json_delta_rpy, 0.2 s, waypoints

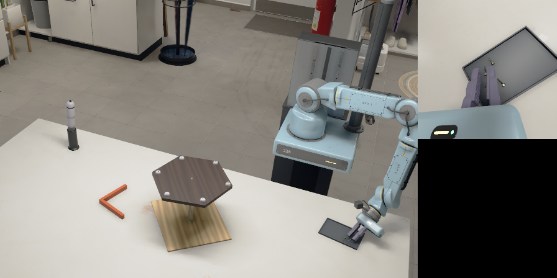R 447 273 21, 67 -47 -58, -57 -82 0, 12. Base. Camera 1855 178 1266, -79 -27 -56, -36 93 6

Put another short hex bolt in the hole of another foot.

{"arm": {"position": {"x": 0.0, "y": 0.0, "z": -3.0}}}
